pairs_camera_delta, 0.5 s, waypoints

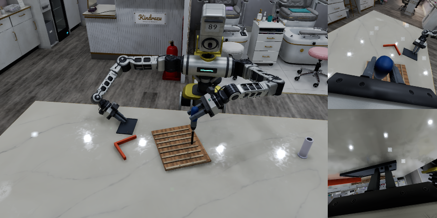R -245 68 1530, 75 63 23, 22 -55 80, 14. L 127 29 1153, -84 50 19, -15 -56 81, 34. Base. Camera 940, 0 -82 -57

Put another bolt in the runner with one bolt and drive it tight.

R: position x=+0 y=+1 z=+1 rotation rx=+0.2 ry=+0.1 rz=+0.5 grip=-14 | L: position x=+0 y=+0 z=+0 grip=-34 | base forward=+0 left=+0 turn_left=+0.0
